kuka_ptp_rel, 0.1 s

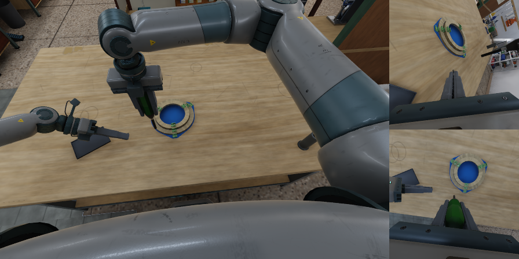R joints 88 3 -87 106 -93 93 -78, 470 108 229, 2 1 -100, 0 -100 -1, 34. L joints 60 68 -94 105 -48 41 -19, 476 244 64, -1 -80 -61, -33 -57 75, 2. Torso joints 729. Camera 122 -5 677, 50 -6 -86, -11 -99 0

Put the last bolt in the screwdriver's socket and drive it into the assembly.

R: GRIP(23.6)
L: PTP_REL {A1 -3.40, A2 -0.59, A3 3.10, A4 -0.80, A5 2.82, A6 0.60, A7 -9.44}
L: GRIP(0.0)
